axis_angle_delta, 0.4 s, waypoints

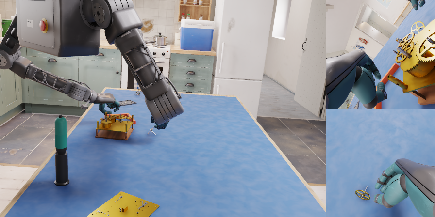R 414 -75 78, 6 67 -74, 41 -69 -59, 11, tips 15 33 124, 24 60 126, 6 60 125, -10 40 66. L 381 200 59, 53 13 -84, -78 46 -42, 1, tips 18 -35 106, 18 -59 108, 6 -43 74, -10 -40 66. Base. Camera -583 -1103 567, 68 67 -28, 71 -70 6

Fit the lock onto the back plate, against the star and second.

right position: 2.3 3.4 -3.6; rotation: 0.23 0.35 0.91 0.6; gripper: 1.1; thumb: 0.0 0.1 0.0; index: 0.0 0.0 0.0; middle: 0.0 0.0 0.0; ring: 0.0 -0.1 0.0
left position: 0.0 0.0 0.0; gripper: 0.0; thumb: 0.0 0.0 -0.1; index: 0.0 0.0 0.0; middle: 0.0 0.0 0.0; ring: 0.0 0.0 0.0
base: 0.0 0.0 0.0
